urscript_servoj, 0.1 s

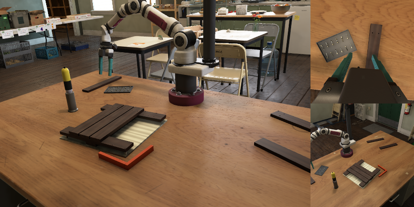R joints 90 54 68 -4 70 -121, 50 -514 82, 22 1 -97, 7 -100 1, 62. Camera 1049 673 506, -71 -59 -38, -62 78 -7
servoj([1.5773, 0.9449, 1.1817, -0.0771, 1.2175, -2.1203])
rq_move(57)

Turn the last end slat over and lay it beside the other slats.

servoj([1.6295, 1.1260, 0.8411, -0.1602, 1.4283, -2.1947])
